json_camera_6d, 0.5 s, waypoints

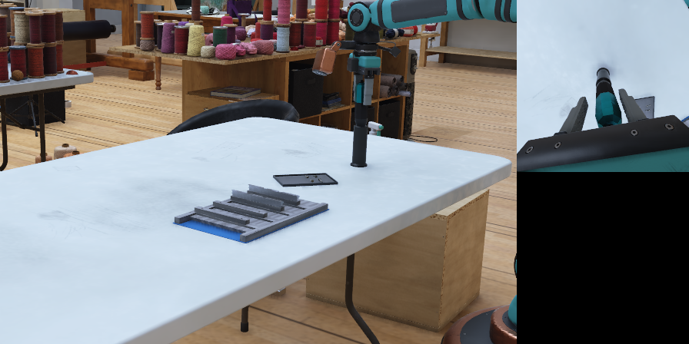R 288 -203 2354, -3 97 24, 29 24 -93, 56. Base. Camera 572, 2 -97 -25
{"arm": {"position": [0.288, -0.203, 2.354], "rotation": [0.956, -0.045, 0.288, 0.291, 0.236, -0.927], "gripper": 0.056}, "base": [0.000, 0.000, 0.000]}

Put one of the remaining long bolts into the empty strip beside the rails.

{"arm": {"position": [0.290, -0.288, 2.331], "rotation": [0.956, -0.046, 0.288, 0.291, 0.236, -0.927], "gripper": 0.056}, "base": [0.000, 0.000, 0.000]}
